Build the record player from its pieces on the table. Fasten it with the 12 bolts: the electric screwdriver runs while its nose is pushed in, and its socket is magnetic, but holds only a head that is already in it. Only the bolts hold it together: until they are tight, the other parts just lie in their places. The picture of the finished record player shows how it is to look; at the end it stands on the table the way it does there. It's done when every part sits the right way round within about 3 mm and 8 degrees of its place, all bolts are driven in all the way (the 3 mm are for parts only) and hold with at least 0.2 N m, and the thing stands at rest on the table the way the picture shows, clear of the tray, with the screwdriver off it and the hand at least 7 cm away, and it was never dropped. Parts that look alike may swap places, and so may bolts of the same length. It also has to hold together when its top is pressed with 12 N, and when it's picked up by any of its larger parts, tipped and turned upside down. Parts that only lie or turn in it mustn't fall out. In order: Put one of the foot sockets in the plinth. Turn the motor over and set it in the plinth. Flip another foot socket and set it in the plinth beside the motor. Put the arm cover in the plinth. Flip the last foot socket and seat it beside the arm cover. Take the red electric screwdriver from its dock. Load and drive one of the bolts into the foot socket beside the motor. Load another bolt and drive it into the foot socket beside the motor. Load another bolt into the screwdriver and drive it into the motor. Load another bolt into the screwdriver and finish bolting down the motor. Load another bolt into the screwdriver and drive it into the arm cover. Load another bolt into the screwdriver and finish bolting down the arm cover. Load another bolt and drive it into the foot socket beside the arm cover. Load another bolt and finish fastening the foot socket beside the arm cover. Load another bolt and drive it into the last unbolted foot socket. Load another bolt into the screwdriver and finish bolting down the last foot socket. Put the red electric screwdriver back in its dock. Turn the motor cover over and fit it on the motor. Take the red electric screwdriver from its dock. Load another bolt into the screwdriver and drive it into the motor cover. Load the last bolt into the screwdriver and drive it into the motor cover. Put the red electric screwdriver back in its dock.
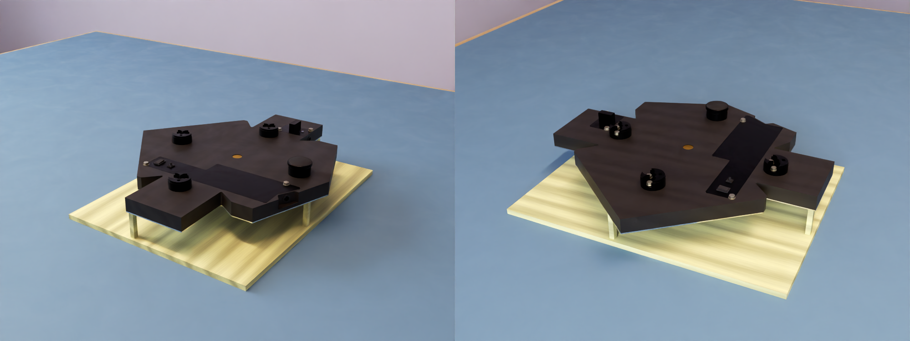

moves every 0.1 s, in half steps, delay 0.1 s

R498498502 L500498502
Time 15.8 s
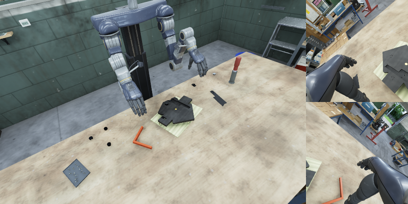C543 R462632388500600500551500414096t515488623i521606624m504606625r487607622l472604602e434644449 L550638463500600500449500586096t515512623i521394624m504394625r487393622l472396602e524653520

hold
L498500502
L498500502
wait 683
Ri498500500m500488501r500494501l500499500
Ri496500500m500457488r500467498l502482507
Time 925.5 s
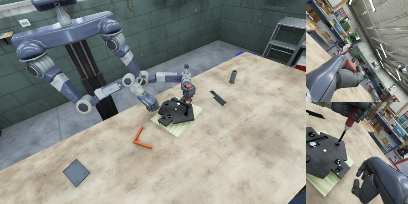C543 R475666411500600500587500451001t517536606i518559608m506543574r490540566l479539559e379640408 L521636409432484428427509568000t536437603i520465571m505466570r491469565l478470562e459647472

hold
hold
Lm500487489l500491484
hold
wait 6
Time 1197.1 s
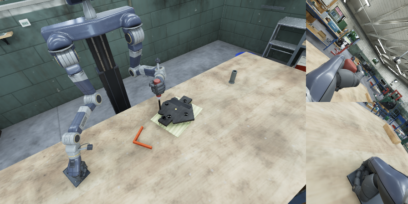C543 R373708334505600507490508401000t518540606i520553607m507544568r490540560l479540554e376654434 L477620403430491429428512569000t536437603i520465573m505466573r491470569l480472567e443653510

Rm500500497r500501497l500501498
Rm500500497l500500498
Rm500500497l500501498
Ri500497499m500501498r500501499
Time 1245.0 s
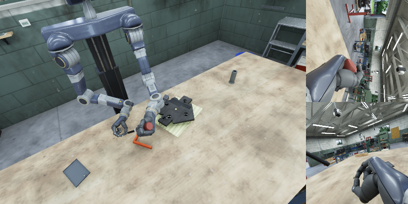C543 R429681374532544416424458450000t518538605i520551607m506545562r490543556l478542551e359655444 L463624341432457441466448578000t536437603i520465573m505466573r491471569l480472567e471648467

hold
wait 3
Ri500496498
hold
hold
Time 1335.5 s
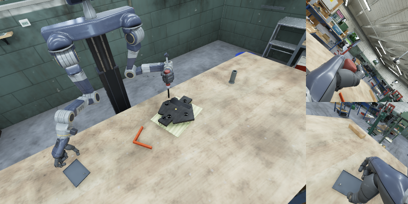C543 R369676337514599492450500414035t516509619i516575608m506543574r490540566l479539560e372655437 L493632443431491428428514568000t536436602i519465572m506466572r491471568l480472567e433651506

R516578486511472508500t500510487i501488500
R515590492511474508500t500510494i501488500
R511586494509476507500t501510498i501495500
R507570495507480505500t501511500i500495500
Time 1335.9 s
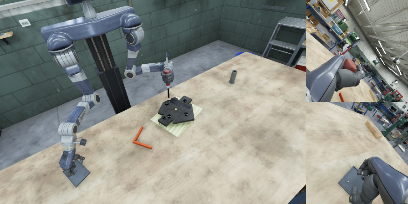C543 R372695334508600503469506405015t516522607i518562608m506543574r490540566l479539560e373655435 L493632443431491428428514568000t536436602i519465572m505466572r491471568l480472567e433651506

R504546497505486505500t501508500i500497500
R504526497503492504500t500508500 Ll499489481
R502512500t500504499
R500504502500498500500t500502498i501493497m500500499r500501499l500500499
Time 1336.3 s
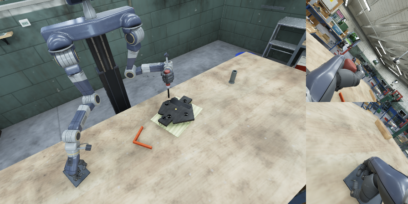C543 R373702333505600507475508403004t517532607i518560608m506543574r490540566l479539560e373654433 L493632443431491428428514568000t536436602i519465572m505466572r491471568l480472567e433651506

Rt501506496i502489494m500500497r500500497l501500497 Ll498489481
Rt502509495i503488493
Rt501508497i501494497m500500497r500500497
Rt499499502i498509505m500500503r500500502l500500502 Lm500490482
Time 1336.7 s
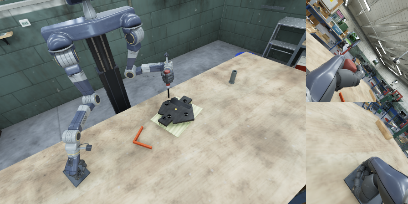C543 R373702333505600507476508403000t518538603i521550603m506543571r490540563l479539557e373654434 L493632443431491428428514568000t536436602i519465572m505466572r491471568l480472567e433651506

Rt499497503i497509505r500500502l500500502
Rm500500502r500500503
Rt500498502m500501501l500500501
hold
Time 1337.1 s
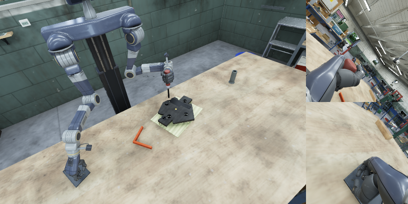C543 R373702333505600507476508403001t517535606i518559608m506544574r490540566l479539559e373654434 L493632443431491428428514568000t536436602i519465572m505466572r491471568l480472567e433651506

hold
Lr498487481
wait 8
R498504500500498500500 Li502493481
R498512500500494500500
R498518498500492500500
R498520498500492498500
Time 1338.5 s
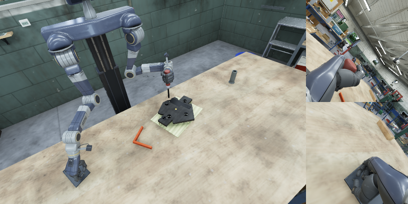C543 R373705333505600507480508402001t517535606i518559608m506544574r490540566l479539559e373654433 L493632443431491428428514568000t536436602i520465572m505466572r491471568l480472567e433651506

R500514498500494498500
R500508500
hold
hold
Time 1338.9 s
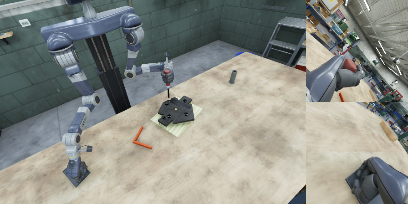C543 R373707333505600507482508402001t517535606i518559608m506544574r490540566l479539559e373654433 L493632443431491428428514568000t536436602i520465572m505466572r491471568l480472567e433651506

R498502502 Lm500490481r499487481
hold
hold
hold
R500500502
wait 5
R500502502
R500504502
R500506502 Lr498487481
Rt500505500i500495500
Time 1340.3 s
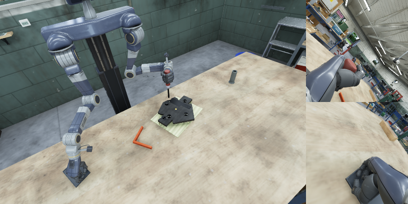C543 R373707333506600507482508402001t517535606i518558608m506544574r490540566l479539559e373654433 L493632443431491428428514568000t536436602i520465572m506466572r491471568l480472567e433651506

R500506502 Li501492481l497489482
Rt500505500
Rt500503500i500496500 Lm500490482
Rt500503500
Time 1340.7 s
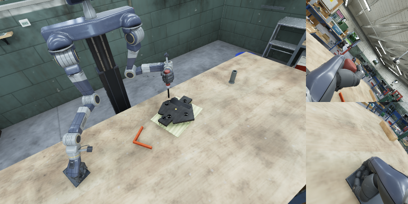C543 R373708332506600507482508402000t517540606i519554607m506544574r490540566l479539559e373654433 L493632443431491428428514568000t536436602i519465572m506466572r491471568l480472567e433651506

Rt500500499i500499500
Rt501502497i501498498m500500498r500500499l500500499 Ll498489481
Rt501503497i501496497m500500497r500500497l501500497
Rm500500497
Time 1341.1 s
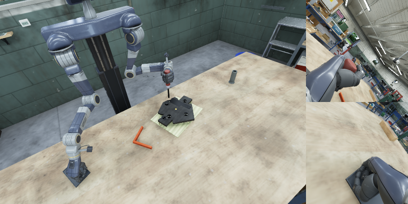C543 R373708333505600507482508402000t518540606i519553607m506544573r490540565l479539559e373654433 L493632443431491428428514568000t536436602i519465572m506466572r491471568l480472567e433651506

Rt500504498m500500497r500500497
Rm500500497r500500497l500500498
Rm500500497l500500498
Rm500500497r500500497l500500498
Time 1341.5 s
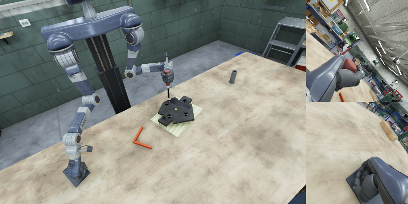C543 R373708333506600507482508402000t518540605i519553607m506544569r491540561l479539556e373654433 L493632443431491428428514568000t536436602i519465572m506466572r491471568l480472567e433651506

Rm500500497r500500497l500501498
Rm500500497l500501498
Rm500500497r499501498l500501498 Ll499489481
Rm500500497l500501498
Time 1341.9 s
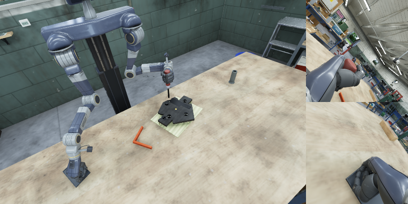C543 R373708333506600507482508402000t518540605i519553607m506544565r491540558l479540553e373654433 L493632443431491428428514568000t536436602i519465572m506466572r491471568l480472567e433651506

R500498502m500501498r500501499
R500492502r500501499l500501499 Ll498489481
R500488500l500501499
R500484500i501496498r500501499
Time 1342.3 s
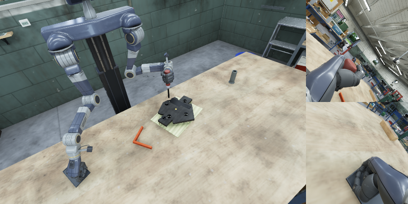C543 R373707333505600507482508402000t518540605i519553607m506545563r490541557l478541551e373654433 L493632443431491428428514568000t536436602i519465572m506466572r491471568l480472567e433651506

R500488502r500501499
Rr500502499
Rt500503499
hold
